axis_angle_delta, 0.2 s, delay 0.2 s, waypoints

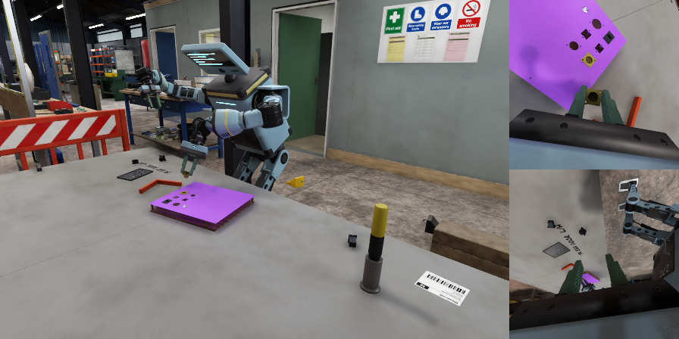R 405 -367 295, 3 50 -86, -100 -1 -4, 42. L 614 268 95, 55 19 -81, 65 -71 28, 27. Base. Camera 1273 1349 523, -66 -68 -32, -71 70 0

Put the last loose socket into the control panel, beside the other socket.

right position: 0.0 -0.1 0.0
left position: 2.3 4.5 -0.1; rotation: 0.64 -0.14 -0.76 14.6; gripper: 0.0
base: 0.0 0.0 0.0
